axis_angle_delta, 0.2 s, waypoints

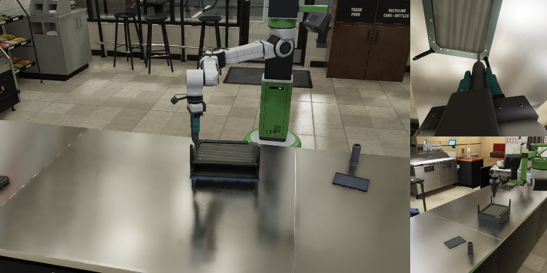R 882 -337 237, 0 0 -100, 90 44 0, 32. Base. Camera 2366 3 965, -87 -17 -45, -19 98 -1

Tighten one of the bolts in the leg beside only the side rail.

position: 0.2 0.0 -0.6; rotation: 0.11 0.20 0.97 0.7; gripper: 2.2
base: 0.0 0.0 -0.1
